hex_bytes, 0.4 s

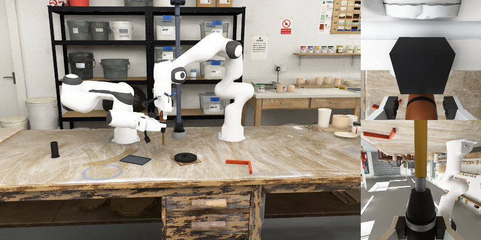R -95 399 1538, 92 21 33, -34 0 94, 32. L -92 351 1539, 0 100 -1, -34 0 94, 55. Camera 618, 0 24 97, 100 0 0

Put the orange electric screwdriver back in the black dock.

800800800800800800BA37F37FC7A780080080050A
